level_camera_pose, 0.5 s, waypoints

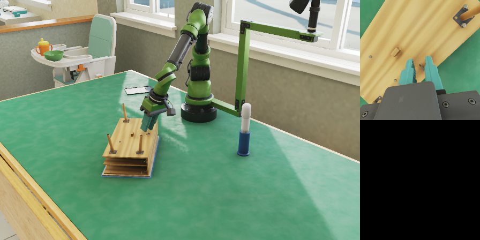R -123 610 1245, -33 93 12, 63 13 76, 20. Camera 717, 0 42 91, 100 0 0
R469653561467593512563513576020

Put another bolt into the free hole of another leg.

R470652560445584504511503599020
